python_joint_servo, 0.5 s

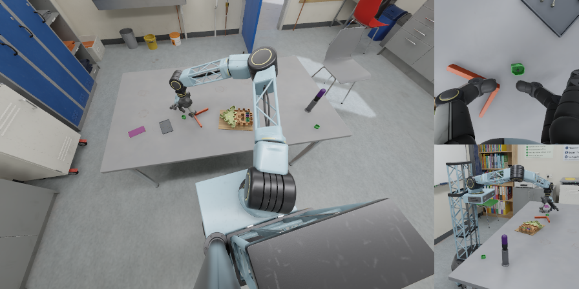R joints 24 76 68 93 -76 68 22, 752 209 51, 0 0 -100, 75 66 0, 36, tips 0 -31 158, 30 125 157, 0 28 161, -30 125 157. Torso joints 505. Base. Camera 4 186 878, 47 -13 -88, -26 -96 0
arm.servo_j([0.415, 1.327, 1.190, 1.619, -1.322, 1.187, 0.391])
arm.gripper.move(0.036)
arm.move_thumb(0.000, -0.031, 0.158)
arm.move_index(0.030, 0.125, 0.157)
arm.move_middle(0.000, 0.028, 0.161)
arm.move_ring(-0.030, 0.125, 0.157)
torso.move(0.505)
base.move(0.000, 0.000, 0.000)

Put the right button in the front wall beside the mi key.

arm.servo_j([0.352, 1.346, 1.188, 1.564, -1.325, 1.201, 0.330])
arm.gripper.move(0.035)
arm.move_thumb(0.000, -0.030, 0.158)
arm.move_middle(0.000, 0.028, 0.160)
